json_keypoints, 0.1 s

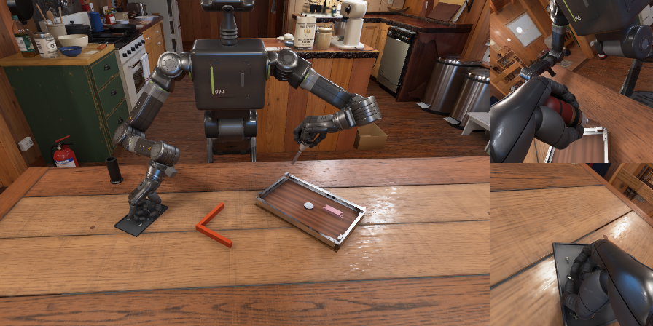R 501 -275 1, 20 10 -97, 48 -87 1, 4, tips 18 33 106, 18 61 108, 6 44 74, -10 40 66, -21 39 59. L 352 252 193, -25 -24 -94, 33 89 -32, 26, tips 15 -24 124, 24 -65 125, 6 -66 125, -10 -44 56, -22 -42 51. Base. Camera 1194 1 658, -84 5 -54, 5 100 0
{"right": {"points": [477.0, -287.7, 117.4, 495.4, -264.8, 0.4, 507.0, -285.9, 0.6], "thumb": [17.6, 33.4, 106.0], "index": [18.0, 61.3, 108.1], "middle": [6.1, 43.7, 73.8], "ring": [-10.2, 40.0, 65.8], "little": [-20.9, 38.9, 59.3]}, "left": {"points": [381.7, 280.8, 305.4, 359.6, 272.5, 185.5, 344.2, 231.6, 200.0], "thumb": [15.2, -24.4, 123.9], "index": [24.4, -65.2, 124.8], "middle": [6.2, -65.6, 124.8], "ring": [-10.3, -43.5, 55.9], "little": [-21.7, -41.8, 50.9]}, "base": [0.0, 0.0, 0.000]}

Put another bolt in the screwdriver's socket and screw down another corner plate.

{"right": {"points": [476.8, -287.5, 115.3, 495.2, -264.6, -1.7, 506.9, -285.7, -1.5], "thumb": [17.6, 33.4, 106.1], "index": [18.1, 61.5, 107.7], "middle": [6.0, 43.7, 73.9], "ring": [-10.3, 39.9, 65.8], "little": [-20.6, 38.8, 59.3]}, "left": {"points": [381.5, 281.0, 306.3, 357.0, 266.0, 188.8, 346.6, 238.4, 198.6], "thumb": [18.0, -54.3, 112.9], "index": [22.2, -52.6, 121.0], "middle": [5.5, -54.7, 120.7], "ring": [-10.3, -43.7, 55.6], "little": [-21.2, -41.8, 50.9]}, "base": [-0.1, 0.0, 0.000]}
